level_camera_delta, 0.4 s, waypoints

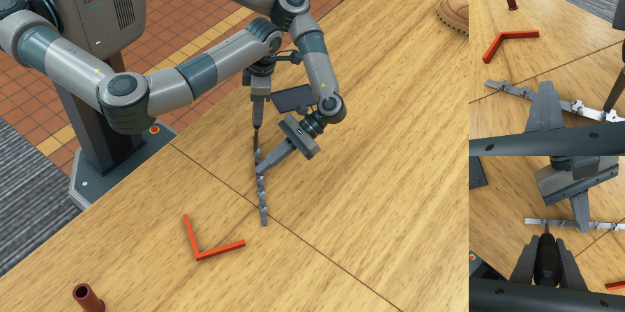R 67 854 798, -1 100 0, -4 0 -100, 28. L 79 976 705, -74 52 -42, -50 -1 87, 0. Base. Camera 1020, 0 79 61, 100 0 0

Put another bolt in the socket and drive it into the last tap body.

R501501497501500500491 L500500500 B500500500
